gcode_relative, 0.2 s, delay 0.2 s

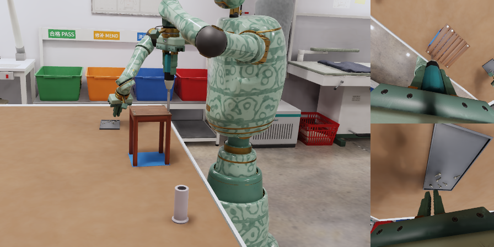R 526 -350 46, 17 -47 -87, 94 35 0, 8. L 362 188 357, -1 -1 -100, 46 -89 0, 34. Base. Camera 620 1620 588, -21 -94 -28, -98 21 5

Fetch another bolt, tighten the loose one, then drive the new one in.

T1 G91 G1 X0.0 Y0.0 Z0.0 A0.0 B0.0 C0.0 S9.1
T2 G91 G1 X0.7 Y-1.1 Z0.0 A0.0 B0.0 C0.0 S0.0
